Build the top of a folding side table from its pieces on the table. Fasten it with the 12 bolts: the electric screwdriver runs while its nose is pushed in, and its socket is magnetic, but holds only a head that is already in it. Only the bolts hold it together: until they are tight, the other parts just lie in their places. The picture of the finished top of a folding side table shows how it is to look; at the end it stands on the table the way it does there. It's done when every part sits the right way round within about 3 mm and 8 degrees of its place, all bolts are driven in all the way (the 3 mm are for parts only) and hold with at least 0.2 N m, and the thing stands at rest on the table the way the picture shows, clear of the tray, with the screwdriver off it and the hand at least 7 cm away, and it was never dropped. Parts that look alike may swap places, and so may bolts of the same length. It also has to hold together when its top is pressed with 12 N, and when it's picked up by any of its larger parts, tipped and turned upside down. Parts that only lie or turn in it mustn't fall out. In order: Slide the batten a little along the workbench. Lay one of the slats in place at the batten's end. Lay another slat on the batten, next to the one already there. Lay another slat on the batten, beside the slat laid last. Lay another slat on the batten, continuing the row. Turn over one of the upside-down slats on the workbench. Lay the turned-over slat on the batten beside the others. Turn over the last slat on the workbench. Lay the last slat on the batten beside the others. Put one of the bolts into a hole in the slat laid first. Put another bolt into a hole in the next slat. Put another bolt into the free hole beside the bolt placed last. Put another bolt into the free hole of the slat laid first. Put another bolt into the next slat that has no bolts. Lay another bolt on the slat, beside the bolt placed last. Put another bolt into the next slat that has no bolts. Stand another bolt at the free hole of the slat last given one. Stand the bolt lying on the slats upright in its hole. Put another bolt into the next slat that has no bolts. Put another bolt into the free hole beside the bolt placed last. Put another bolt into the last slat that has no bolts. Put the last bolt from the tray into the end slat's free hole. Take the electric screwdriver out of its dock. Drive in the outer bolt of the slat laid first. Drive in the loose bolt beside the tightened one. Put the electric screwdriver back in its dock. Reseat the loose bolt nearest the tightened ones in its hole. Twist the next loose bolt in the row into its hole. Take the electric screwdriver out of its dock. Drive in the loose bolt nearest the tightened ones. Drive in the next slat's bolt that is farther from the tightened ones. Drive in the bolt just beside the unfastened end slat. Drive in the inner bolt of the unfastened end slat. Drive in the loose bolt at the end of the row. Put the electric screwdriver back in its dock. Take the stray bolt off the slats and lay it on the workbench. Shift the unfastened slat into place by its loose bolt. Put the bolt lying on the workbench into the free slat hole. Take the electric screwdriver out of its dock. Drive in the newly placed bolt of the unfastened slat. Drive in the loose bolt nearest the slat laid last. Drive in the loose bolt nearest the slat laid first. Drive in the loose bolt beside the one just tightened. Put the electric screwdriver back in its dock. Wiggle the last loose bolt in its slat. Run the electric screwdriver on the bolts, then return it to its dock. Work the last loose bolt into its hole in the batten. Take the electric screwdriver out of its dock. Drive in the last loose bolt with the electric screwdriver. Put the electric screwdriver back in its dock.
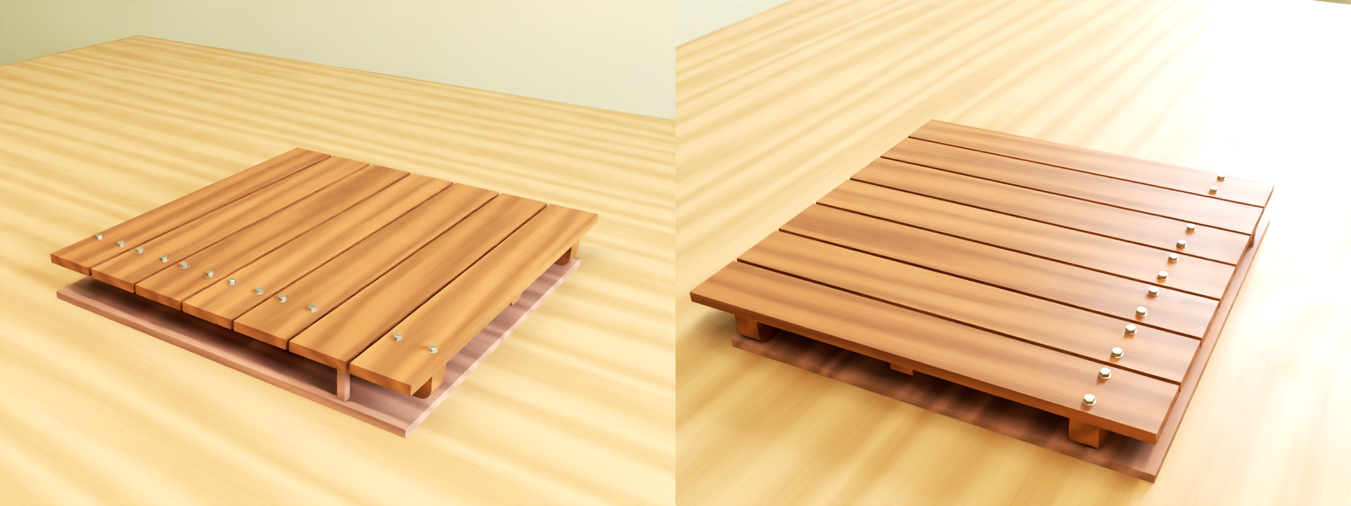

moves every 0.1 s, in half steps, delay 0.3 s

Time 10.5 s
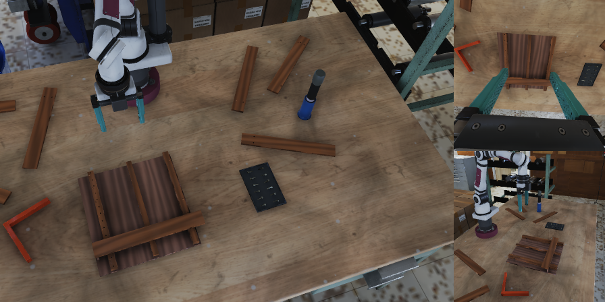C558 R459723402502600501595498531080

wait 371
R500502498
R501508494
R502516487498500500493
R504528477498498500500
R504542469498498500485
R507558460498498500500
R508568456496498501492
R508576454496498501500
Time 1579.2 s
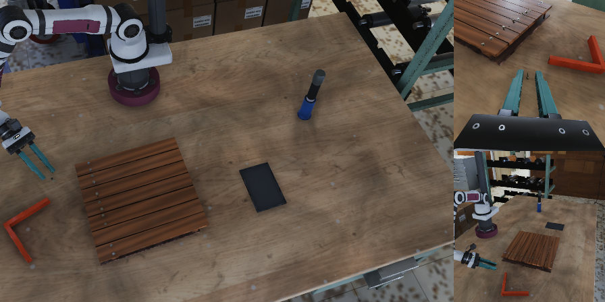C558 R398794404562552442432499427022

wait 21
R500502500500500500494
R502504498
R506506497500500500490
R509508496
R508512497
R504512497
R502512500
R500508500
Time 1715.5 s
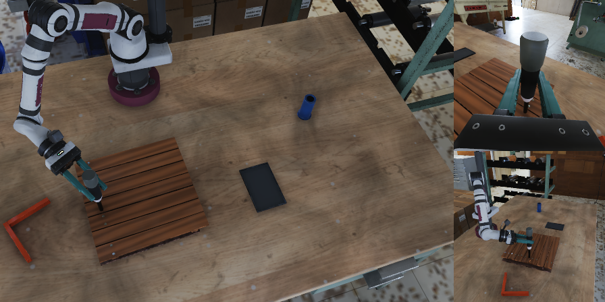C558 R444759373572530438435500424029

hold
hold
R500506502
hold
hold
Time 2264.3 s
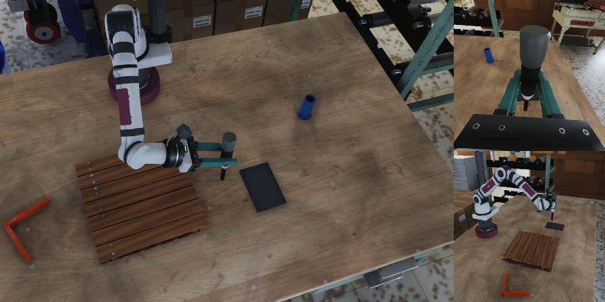C558 R533737396591534524525500403029

R586498562500482500500
R583498566500482500500
R580498571502482498500
R579498575502482498500
R575500578500482500500
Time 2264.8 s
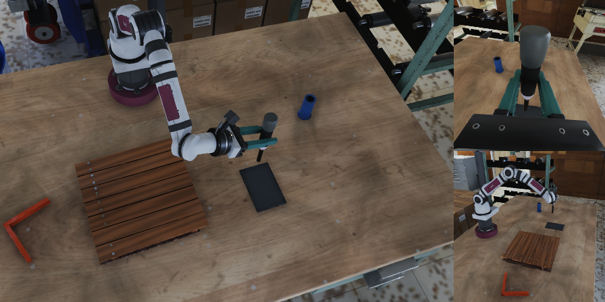C558 R557736413585534540543500410029

R570500583500482500500
R566500586500482498500
R563502588500482498500
R561500591500482500500
R557500591500484500500
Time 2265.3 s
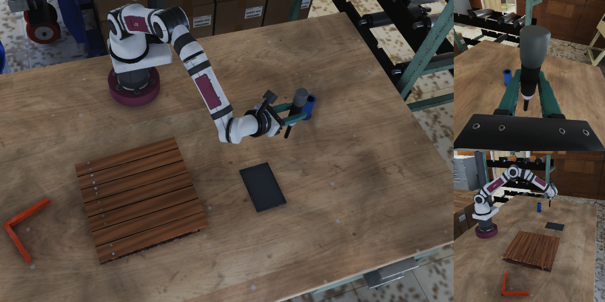C558 R576736435577534554558500418029

R551502592502484500500
R545502593502484500500
R541504594500484500500
R533512583500486498500
R527520568500488498500
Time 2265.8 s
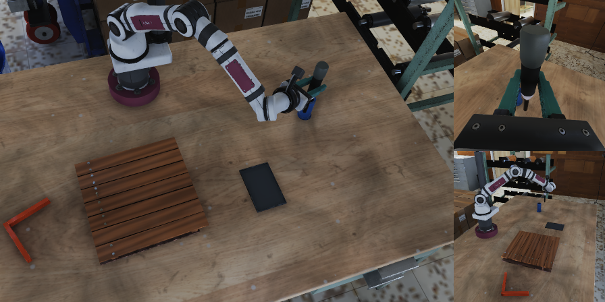C558 R591737461567534566570500429029

R519530549500492500500
R512542532500494500500
R507550517
R503554508
R500558500
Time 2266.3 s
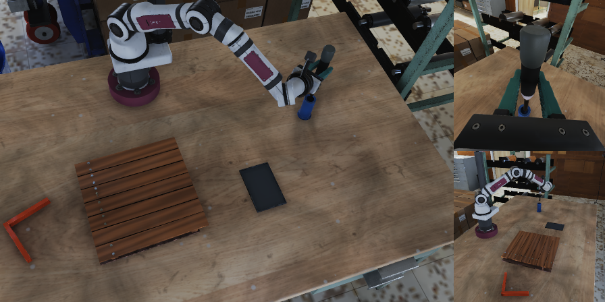C558 R597743477560534572577500436029

R500560498
R500554500
R498548500
R498540500
R498534500
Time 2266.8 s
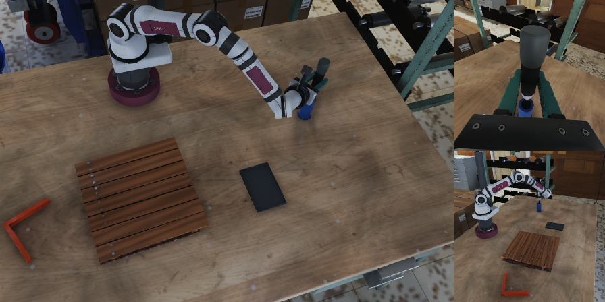C558 R598759478560533573577499436029

R500526500
R500516498
R500510498
R500506500
hold
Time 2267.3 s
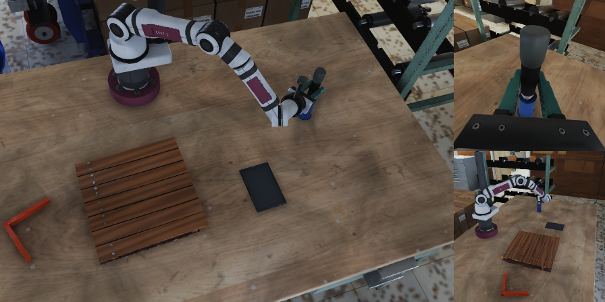C558 R598768478560534572577499436029

hold
hold
hold
hold
R500502502502500502523
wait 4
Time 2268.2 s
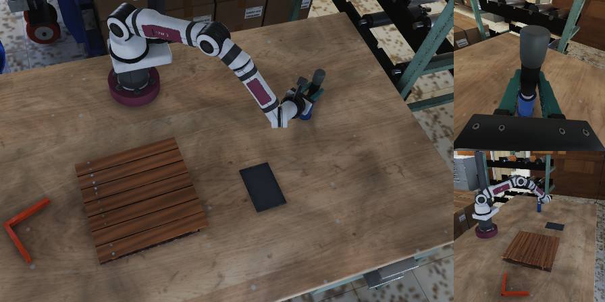C558 R598768478560534572577500436031

R497498496
R494496491
R489492486
R484490479500500498505
R477486472
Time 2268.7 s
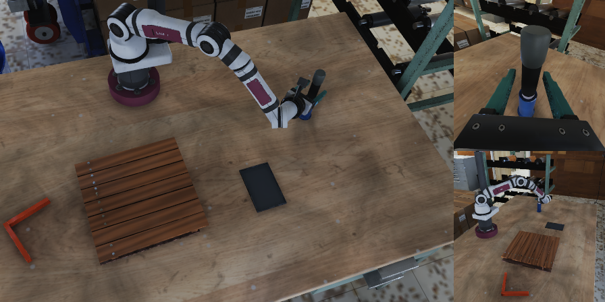C558 R597768478560534573577500436052

R472482467500500500510
R469476463
R468470459500498502510
R468464459
R469460461500498500507
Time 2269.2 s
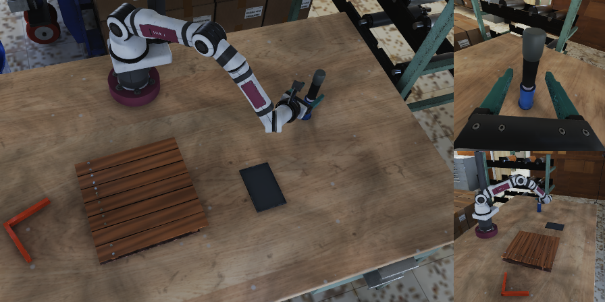C558 R592764470561533572577499436062

R472462467
R477466474
R485474482
R490484488
R495492493
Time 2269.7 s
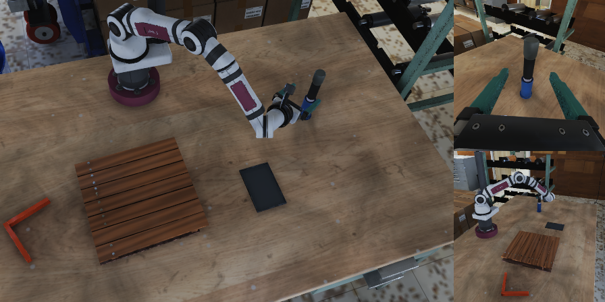C558 R584755460560534573577500436079

hold
hold
hold
hold
hold
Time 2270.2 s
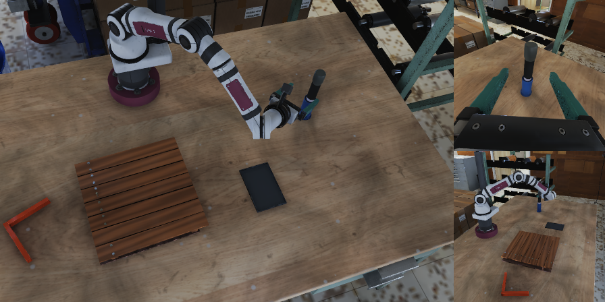C558 R582752458560533573577500437079

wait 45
R495502495496500499500
R489506486491500496495
R481512473482498493500
R472518460474494489489
R460524446465492486500
R449528434456488484493
R440530428452486482500
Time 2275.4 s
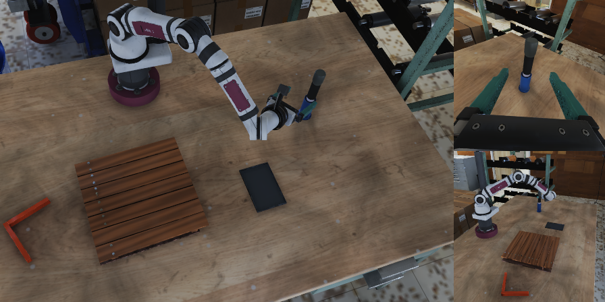C558 R579753453561538570578490438069

R434532427450484483494
R428530428448480485500
R424528428449478489493
R420528431452478490500
R418526431452476492494
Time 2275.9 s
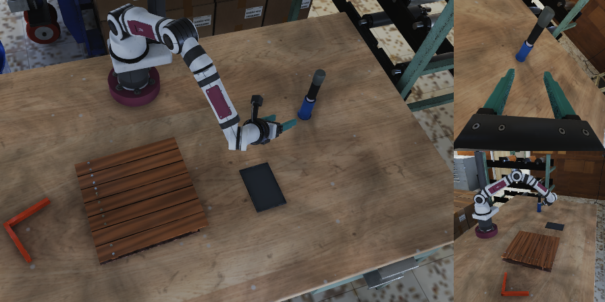C558 R564761434561554558579454459055

R415526434452472494500
R414526438455472498493
R412526443457470500500
R411522445457468500494
R407520448460468501500
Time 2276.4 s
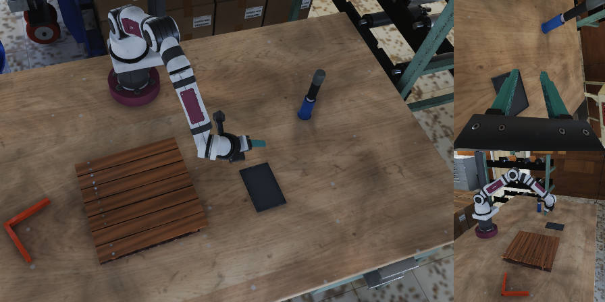C558 R542768416556571543578437502036

R404520452462466505494
R403518457465464506500
R399518461465462506494
R398518464467462508500
R396516466469462510500
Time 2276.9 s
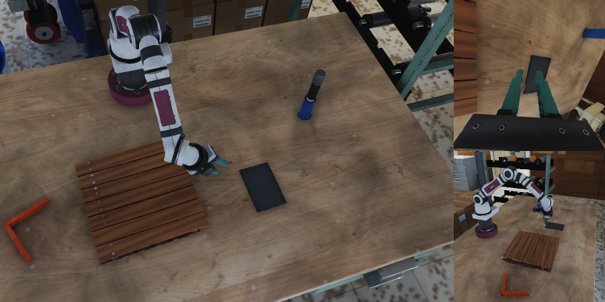C558 R517774401546584529570446547023

R397514468472460511500
R395512472472458513497
R394512476474456513507
R395512480478454514500
R396510484480454516500
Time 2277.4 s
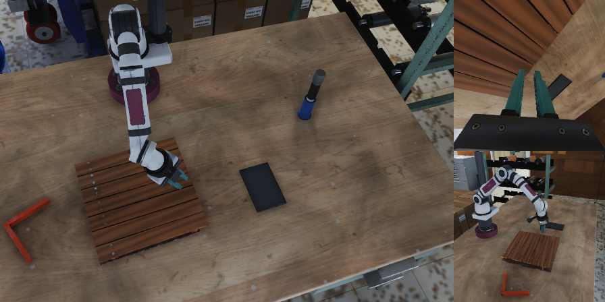C558 R490778392532593518548468582014

R394508489480454516500
R393506493483452517500
R392506497485452519500
R401506502489454516500
R415510503493460516500
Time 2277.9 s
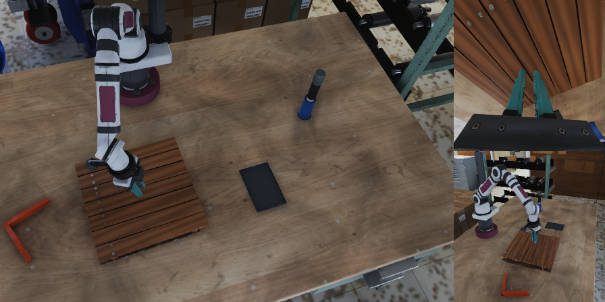C558 R462781387516598508511490599014

R432512504494468513500
R450514505496476511500
R470512503497486507500
R486510502499494504500
R494508501500498502500
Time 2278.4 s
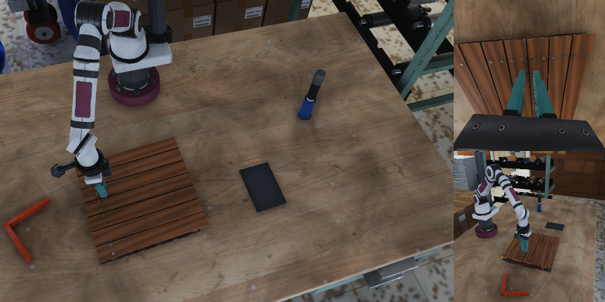C558 R439783388502600503475498597014

hold
hold
hold
hold
hold
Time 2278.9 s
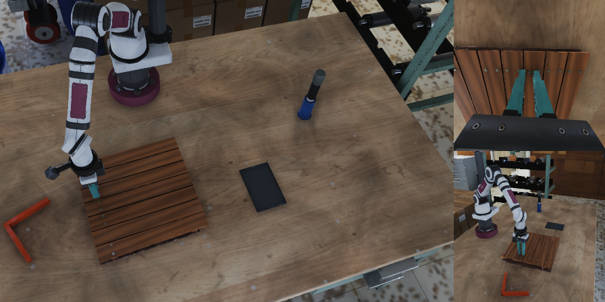C558 R436785388500600502471498596014

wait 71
R500502500
R500504500500500500503
R502508502
R503512504500500500497
R502514502
R502512502
R502510502
R502508502
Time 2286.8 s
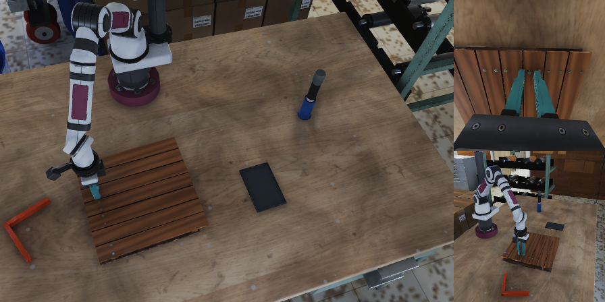C558 R436787388500600502471498596012

R502506500
hold
R500502500
hold
hold
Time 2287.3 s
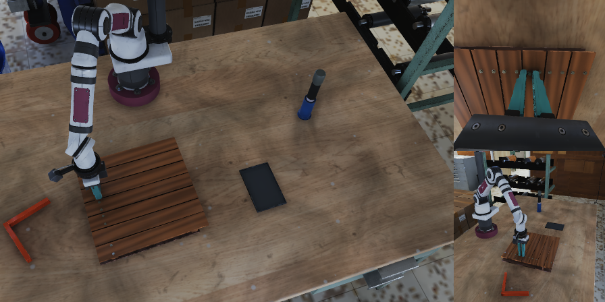C558 R437790389500600502471498596011

hold
hold
hold
R500500500500500500489
hold
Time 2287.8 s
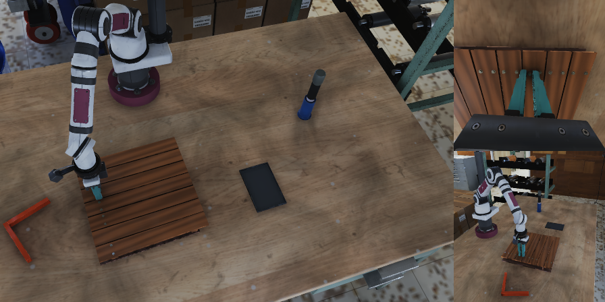C558 R437790389500600502471498596011

hold
hold
hold
hold
hold
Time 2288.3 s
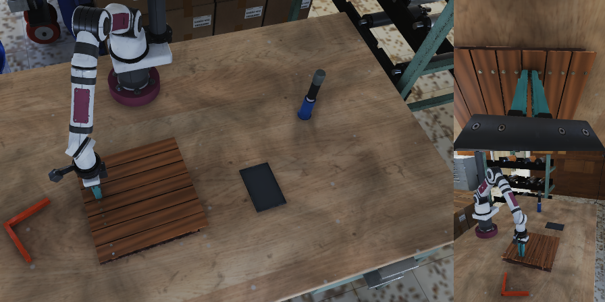C558 R437790389500600502471498596006

hold
hold
hold
hold
hold
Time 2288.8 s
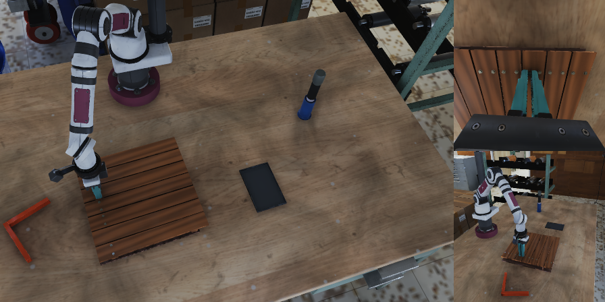C558 R437790389499600502471498596006

hold
R500500500498500502500
R500500500499500504500
R500502500499498506500
R500502500499498506500
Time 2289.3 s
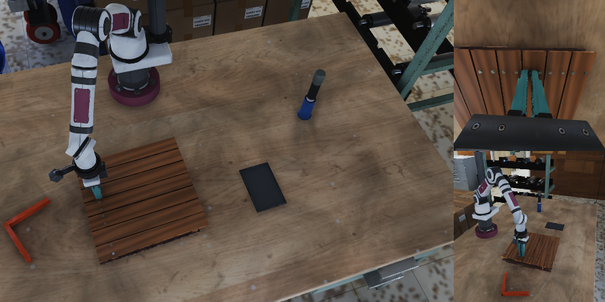C558 R437790389499600502471498596006

R500502500497500505500
R500502500497500505500
R500502500499500506500
R500502500499500506500
R500502500499500506500
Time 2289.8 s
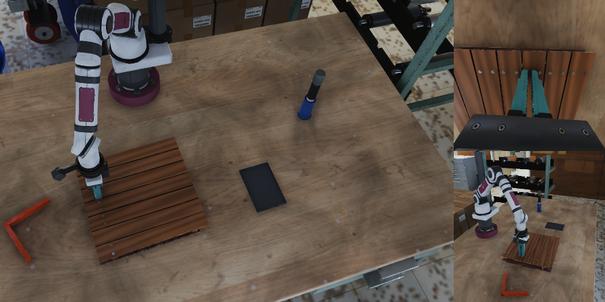C558 R436790389494600500471499596006

R500502500499500506500
R500502500499500506500
R500502500499500506500
R500502500499500506500
R500502500499500506500
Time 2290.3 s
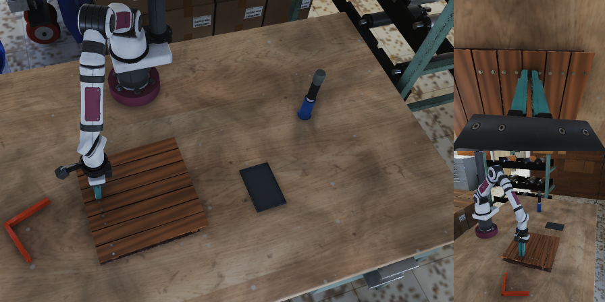C558 R436790388489599499471498596006

R500502500499500506500
R500502500499500506500
R500502500497498507500
R500502500497498507500
R500502500499500506500
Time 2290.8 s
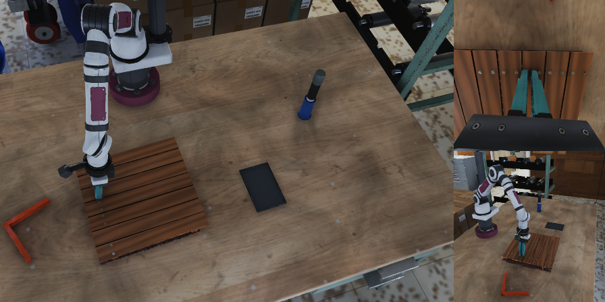C558 R436790388484599498471498596006

R500502502499500506500
R500502502499500504500
R500502502499500506500
R500502502499500506500
R500502502499500506500
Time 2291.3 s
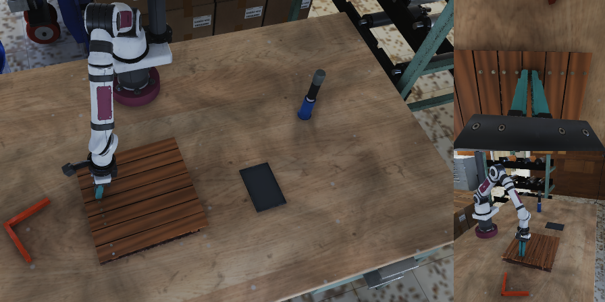C558 R436790388479598495471499596006

R500502502499500506500
R500502502499500506500
hold
R500502502501500504500
R500502502499500506500
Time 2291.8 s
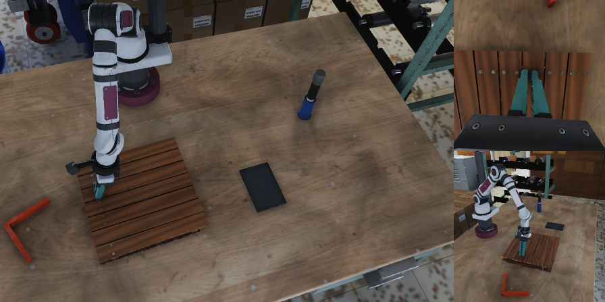C558 R436790388474596494471499596006

R500502502499500506500
hold
hold
hold
hold
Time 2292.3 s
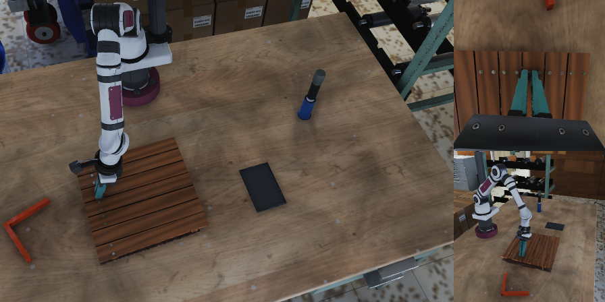C558 R436790388470595493471498596006

hold
R500502502500500500514
R500502502500500500504
hold
R500502502502500500500
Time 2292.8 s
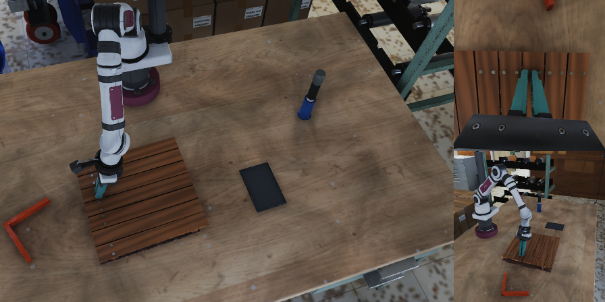C558 R436790388470595492471499596006

hold
hold
hold
hold
hold
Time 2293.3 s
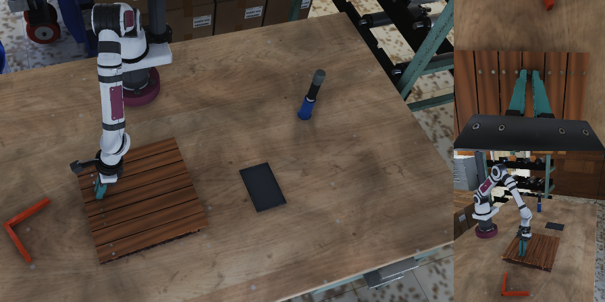C558 R436790389470595493471498596010

hold
R500500502501500496500
R500500502504500489500
R500500500507500481500
R500500498508500476500
R500502500508500474500
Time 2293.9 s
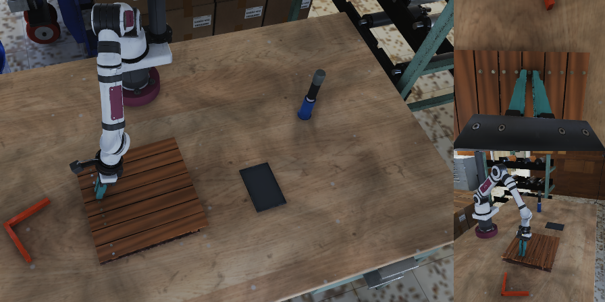C558 R436790389472596494471498596010

R500502500506500475500
R500500500503500483500
hold
hold
hold
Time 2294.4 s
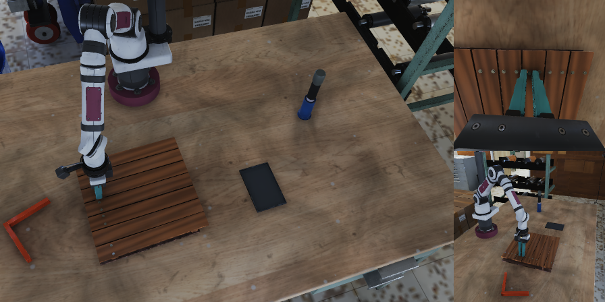C558 R437790389493600500471498596010

hold
hold
R498500498502500498500
R496500499501500496500
R491498497501500496500
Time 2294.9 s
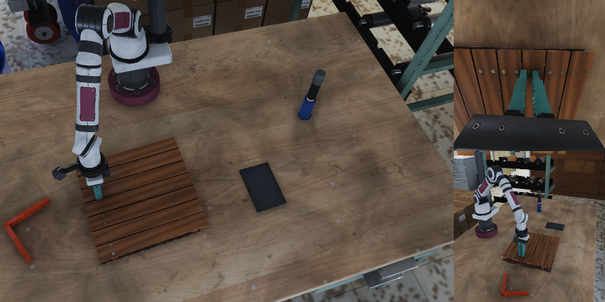C558 R437790389494600500471498596010

R491498497501500494500
R493500497
R496502499502500498500
hold
hold
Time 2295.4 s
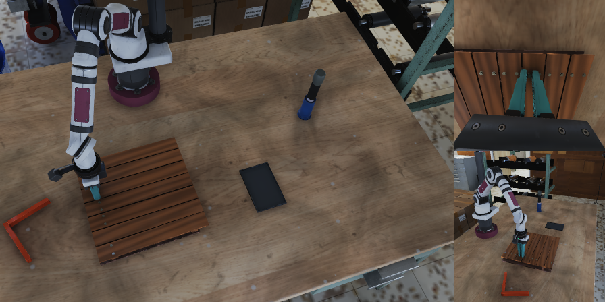C558 R435790388499600501471498596010

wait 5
R500500500500500500490
hold
hold
hold
hold
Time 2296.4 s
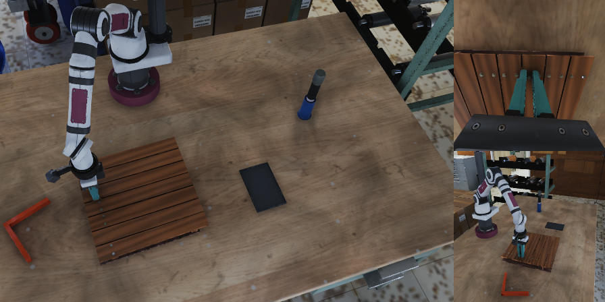C558 R435790388499600502471498596006

hold
hold
hold
hold
hold
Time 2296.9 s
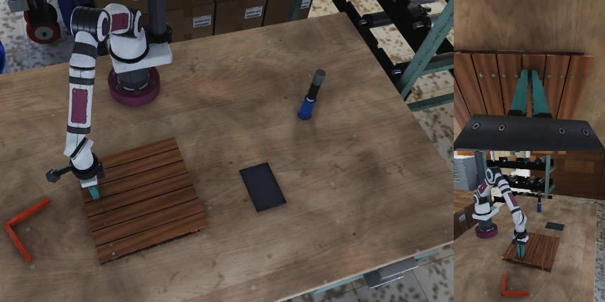C558 R435790388499600501471498596006

hold
R500502500502500498500
R500502500501500496500
R500502500501500494500
R500502500501500494500
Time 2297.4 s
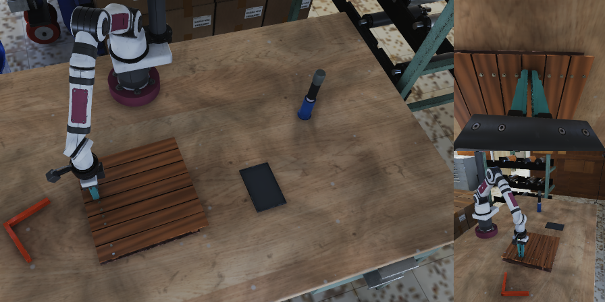C558 R435790388499600502471498596006

R500502500501500496500
R500504500501500496500
R500504500503500493500
R500504500503500493500
R498504500501500494500
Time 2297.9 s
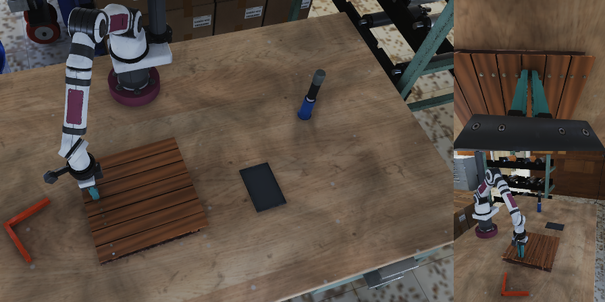C558 R435790388503600503471498596006

hold
R498504500501500496500
R498502500503500495500
R498502500503500493500
R500502498501500494500
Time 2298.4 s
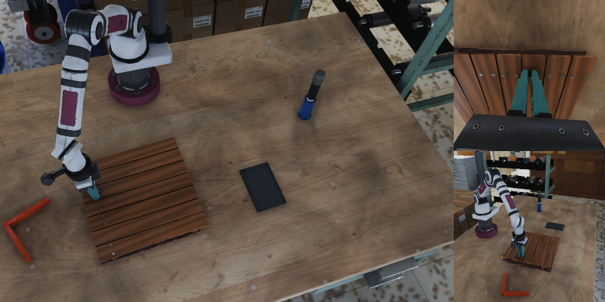C558 R435790388509600504470498596006

R500502498501500494500
R500502498501500494500
R498504498501500494500
R500502498501500494500
R500504500503500493500
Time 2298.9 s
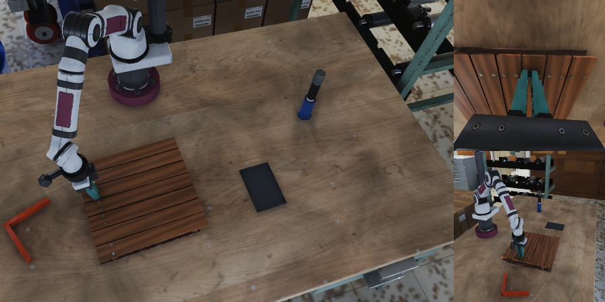C558 R435790388514599506470498595006

hold
R500502500503500493500
R500502500503500493500
R500502500503502493500
R500502500501500494500
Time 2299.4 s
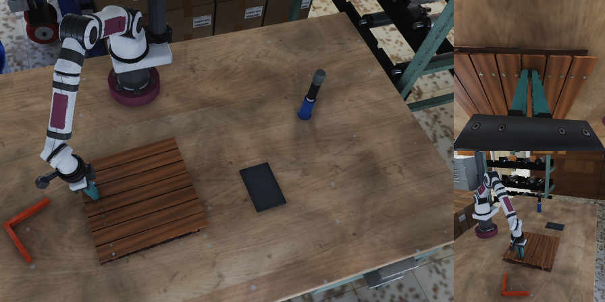C558 R435790388518598507470498595006

R500502500501500494500
R500502500503500493500
R500502500503500493500
R500502500501500494500
R500502500501500494500
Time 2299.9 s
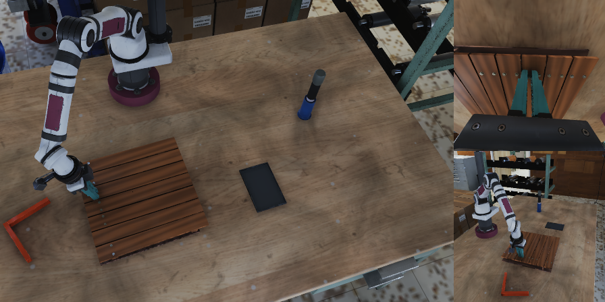C558 R435790388523597509470498595006

R500502500503500495500
R500502500503500495500
hold
hold
hold
